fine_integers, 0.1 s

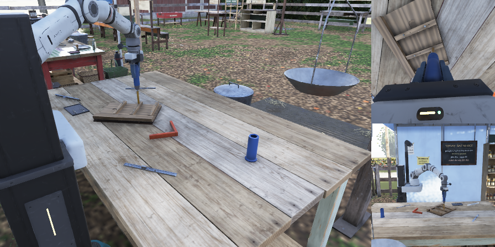R 483 -590 205, 0 0 -100, 52 -86 0, 32. Base. Camera -785 11 578, 72 -53 -44, -59 -80 0
48350,-58995,20520,30243,8440,4,3164,0,0,0

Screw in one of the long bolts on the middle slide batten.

48356,-58998,19601,30258,8433,-13,0,9,0,0
